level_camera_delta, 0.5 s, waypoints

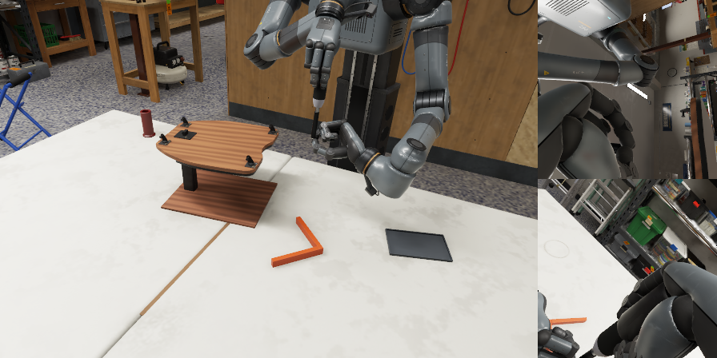R 127 270 847, -8 99 -10, -31 -12 -94, 20, tips 11 29 123, 25 65 124, 6 64 124, -14 43 56. L 115 418 845, -98 9 20, -11 57 -82, 0, tips 17 -40 107, 24 -51 109, 6 -44 67, -13 -42 59. Base. Camera 1406, 1 54 84, 100 -2 0

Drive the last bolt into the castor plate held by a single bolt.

R499498500500500499485t508535485i499486495m500482491r500500500 L499512501500500500500t501499499i500502498m500500502r500500503 B500500500
